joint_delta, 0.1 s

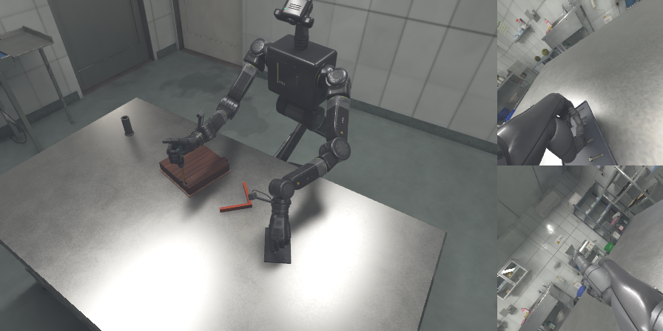R joints 55 -1 -32 62 -34 -20 144, 762 21 237, 64 77 6, 77 -64 6, 0, tips 67 94 79, 22 48 75, 5 42 72, -11 39 70, -29 45 73. L joints 62 33 -43 53 22 -66 52, 684 433 12, 4 3 -100, -77 -63 -5, 0, tips 18 -39 107, 19 -52 108, 6 -45 64, -10 -42 57, -22 -42 52. Torso joints 230. Base. Camera 1249 845 1059, -53 -51 -68, -69 72 1

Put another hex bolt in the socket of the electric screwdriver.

R495493510492483509506500t498501500i500500498m500501495r500501496l500500499 L501500500499500500500501t500496499i501504498m500500499r500500500l500500500 B500500500
